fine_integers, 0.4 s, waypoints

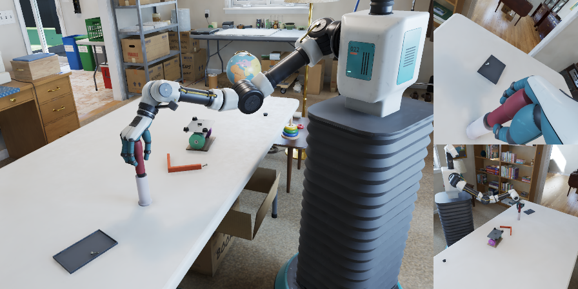R 667 -363 166, 5 6 -100, 97 25 6, 34, tips 15 22 124, 24 72 125, 6 71 125, -10 40 66, -22 39 60. Base. Camera 1046 602 682, -52 -74 -43, -80 59 -4
66724,-36338,16586,19203,24833,1162,3413,1535,2211,12415,2370,7154,12479,627,7094,12474,-1027,4043,6602,-2156,3871,5959,0,0,0

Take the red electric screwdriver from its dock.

66732,-36336,16509,19210,24835,1168,922,1661,3970,12002,2267,6006,12330,585,6069,12211,-1024,4046,6091,-2068,3922,5560,-23,-9,-1
